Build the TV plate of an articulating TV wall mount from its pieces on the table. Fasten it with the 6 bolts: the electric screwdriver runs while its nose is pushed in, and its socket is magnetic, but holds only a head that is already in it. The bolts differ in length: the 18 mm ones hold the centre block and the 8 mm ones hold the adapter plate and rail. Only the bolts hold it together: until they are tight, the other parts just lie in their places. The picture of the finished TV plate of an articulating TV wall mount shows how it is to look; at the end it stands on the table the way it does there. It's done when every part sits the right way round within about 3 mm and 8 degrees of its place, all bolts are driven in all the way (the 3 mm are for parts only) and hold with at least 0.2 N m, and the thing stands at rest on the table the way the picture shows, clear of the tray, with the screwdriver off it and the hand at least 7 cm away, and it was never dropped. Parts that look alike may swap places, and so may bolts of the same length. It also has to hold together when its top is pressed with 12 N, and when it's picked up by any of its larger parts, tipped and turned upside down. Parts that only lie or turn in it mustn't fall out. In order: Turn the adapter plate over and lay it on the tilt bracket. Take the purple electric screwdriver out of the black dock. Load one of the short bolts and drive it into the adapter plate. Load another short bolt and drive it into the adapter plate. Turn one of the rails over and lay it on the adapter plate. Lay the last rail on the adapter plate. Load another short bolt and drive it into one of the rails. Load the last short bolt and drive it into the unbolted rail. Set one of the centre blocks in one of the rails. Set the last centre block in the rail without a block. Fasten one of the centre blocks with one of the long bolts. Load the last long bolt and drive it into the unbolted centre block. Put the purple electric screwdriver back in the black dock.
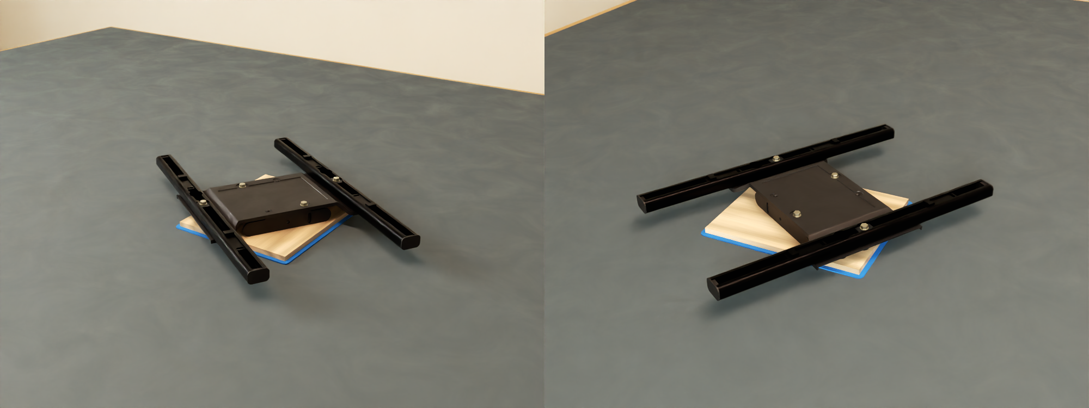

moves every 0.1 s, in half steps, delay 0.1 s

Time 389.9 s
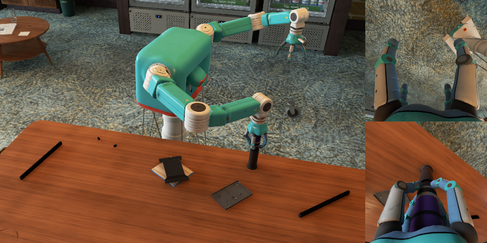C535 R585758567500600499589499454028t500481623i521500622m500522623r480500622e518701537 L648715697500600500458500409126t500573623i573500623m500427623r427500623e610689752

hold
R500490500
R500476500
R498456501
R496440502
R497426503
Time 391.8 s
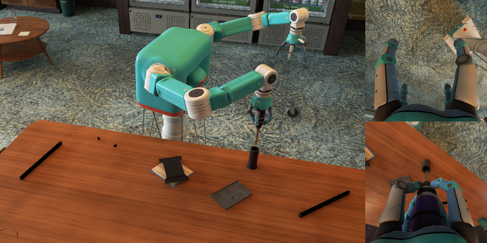C535 R585727567501600499589499454028t500481623i521500622m500522623r480500622e519687539 L648715697500600500458500409126t500573623i573500623m500427623r427500623e610689753

hold
hold
hold
hold
hold
Rt500530479m500459467
hold
hold
hold
hold
hold
hold
Ri461500469
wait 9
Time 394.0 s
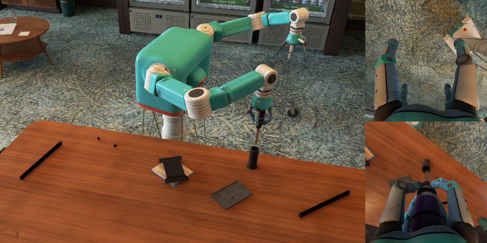C535 R585727567501600499589499454028t500481623i521500622m500522623r480500622e519687539 L648715697500600500458500409126t500573623i573500623m500427623r427500623e610689753

hold
hold
hold
hold
hold
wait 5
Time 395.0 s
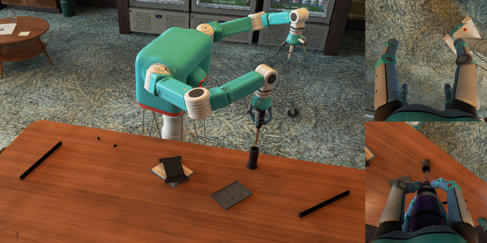C535 R585727567501600499589499454028t500481623i521500622m500522623r480500622e519687539 L648715697500600500458500409126t500573623i573500623m500427623r427500623e610689753

hold
hold
hold
hold
hold
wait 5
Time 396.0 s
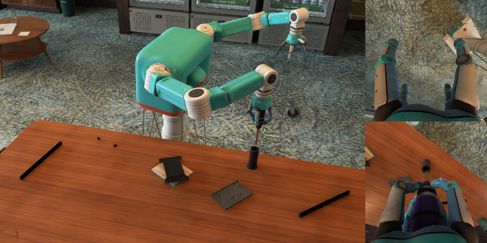C535 R585727567501600499589499454028t500481623i521500622m500522623r480500622e519687539 L648715697500600500458500409126t500573623i573500623m500427623r427500623e610689753

R496494500
R487488499
R472482497
R448484490e455486476
R425492487i461501469
R415498485r539501468
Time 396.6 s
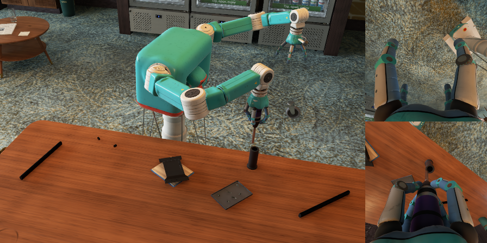C535 R579725566501600499589499454028t500481623i521500622m500522623r480500622e514685536 L648715697500600500458500409126t500573623i573500623m500427623r427500623e610688753

R415504485r539501468
R415496485r539501468
R410488485501500502500r539501468
R410484485i461501469r539501468
R420484487i461501469r539501468
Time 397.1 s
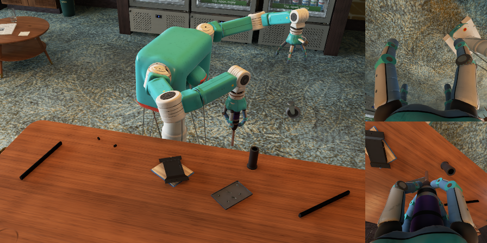C535 R556725562501600499589499454028t500481623i521500622m500522623r480500622e492683529 L648715697500600500458500409126t500573623i573500623m500427623r427500623e610688753

R438488488501500502500i461501469r539501468
R459488492i461501469r539501468
R481492497i461501469r539501468
R494494501i461501469r539501468
R498494501i461501469r539501468
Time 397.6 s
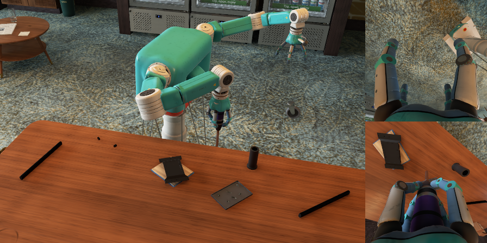C535 R541723559500600499589500454028t500481623i521500622m500522623r480500622e477681528 L648715697500600500458500409126t500573623i573500623m500427623r427500623e610688753

Ri461501469r539501468
Rt500530480i461501469r539501468
Ri461501469r539501468
Ri461501469r539501468
Ri461501469m501459466r539501468
Ri461501469m501459466r539501468 B502500500
Ri461501469r539501468 B512500500
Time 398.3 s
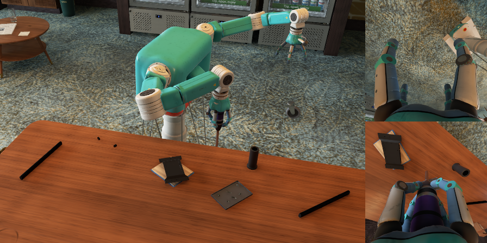C535 R541723559500600499589500454028t500481623i521500622m500522623r480500622e477681528 L648715697500600500458500409126t500573623i573500623m500427623r427500623e610688753

Ri461501469r539501468 B527500500
Ri461501469r539501468 B540500500
Ri461501469r539501468 B547500500
Ri461501469r539501468 B547500499
Ri461501469r539501468 B539500499
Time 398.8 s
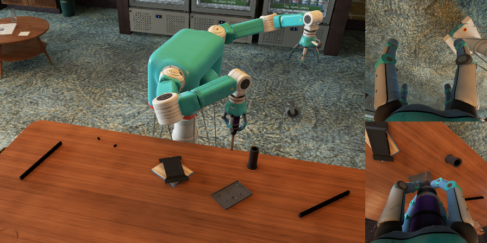C535 R559723551500600499589500454028t500481623i521500622m500522622r480500622e492681521 L666716689499600500458500409126t500573623i573500623m500427623r427500623e625688746

Ri461501469r539501468 B526500499
Ri461501469r539501468 L494494501
R488492503i461501469r539501468 L493494499 B502500494
R482494499500502500500i461501469r539501468 L496494491499502498500 B500500488
R482498493500506500500i461501469r539501468 L503498477500506500500 B499500480
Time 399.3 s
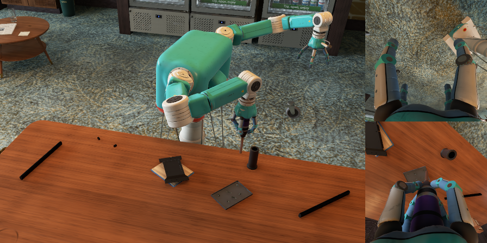C535 R564723547500600499588500453028t500481623i521500622m500522622r480500622e501680516 L673715684500600500457500410126t500573623i573500623m500427623r427500623e635688740

R478496490500506500500i461501469r539501468 L505500467500506500500 B498499472
R469494490500506500500i461501469m501459466r539501468 L499496465500506500500 B498498466
R469494491500506500500i461501469m501459466r539501468 L496494466500506500500 B497497461
R474496489500506500500i461501469m501459466r539501468 L497498465500506500500 B497496454
R473496490500506500500i461501469m501459466r539501468 L496498465500506500500 B497494446
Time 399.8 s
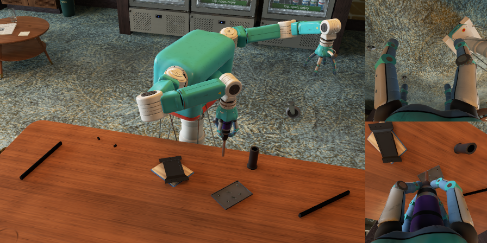C535 R544723542499600500579500439028t500481623i521500622m500522622r480500622e478679522 L675715658499600500442500418126t500573623i573500623m500427623r427500623e644688721

R471496492500506500500i461501469m501459466r539501468 L494496464499506498500 B497493441
R469494494500506500500i461501469m501459466r539501468 L492496467499506498500 B496491436
R471494494500506500500i461501469m501459466r539501468 L489498468500506500500 B497489430
R471494496500506500500i461501469m501459466r539501468 L486496467500506500500 B497487422
R469496496500504500500i461501469m501459466r539501468 L483496464500506500500 B498485419
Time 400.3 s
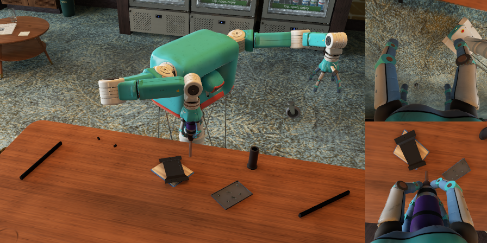C535 R509723542499600500559500419028t500481623i521500622m500522622r480500622e441677543 L667715618499600500422500438126t500573623i573500623m500427623r427500623e652688688

R472496497500504500500i461501469m501459466r539501468 L483498472 B499482415
R477494499i461501469m501459466r539501468 L483496480500502500500 B500480416
R488494496i461501469m501459466r539501468 L488496489 B500476421
R498496492i461501469m501459466r539501468 L496498502 B499474424
R497494494i461501469m501459466r539501468 L497498505 B498472421
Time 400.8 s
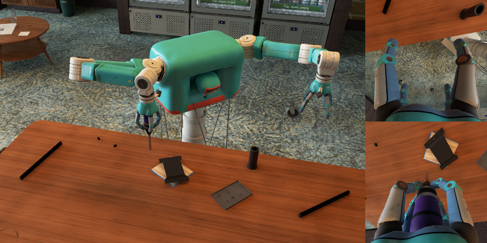C535 R469723554500600500529500404028t500481623i521500622m500522622r480500622e406674582 L642715573499600501406500467126t500573623i573500623m500427623r427500623e651687644

R490494497i461501469m501459466r539501468 L491496500 B497469420
R485496500i461501469m501458466r539501468 L483496493 B497466418
R485496501t500529480i461501469m501458466r539501468 L483498494 B497464419
R488494497i461501469m501458466r539501468 L489498501 B498460429
R501494486500496500500i461501469m501459466r539501468 L508498512498496500500 B497458437
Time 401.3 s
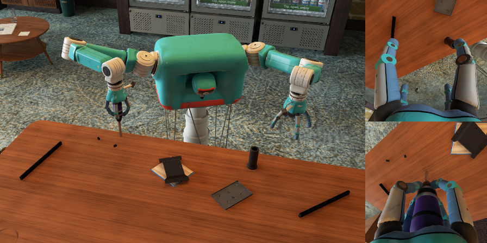C535 R436723576500600500497500400028t500481623i521500622m500522622r480500622e388674626 L607715541500600501400500498126t500573623i573500623m500427623r427500623e640687604

R507494483498494500500i461501469m501459466r539501468 L514498516498494500500 B497455442
R508496481500494500500i461501469m501459466r539501468 L517496516500492500500 B496452446
R499494488500496500500i461501469m501458466r539501468 L504496510 B496450444
R494494494i461501469m501459466r539501468 L502496508500498500500 B496448448
R496494494500498500500i461501469m501458466r539501468 L501498510500498500500 B496446457
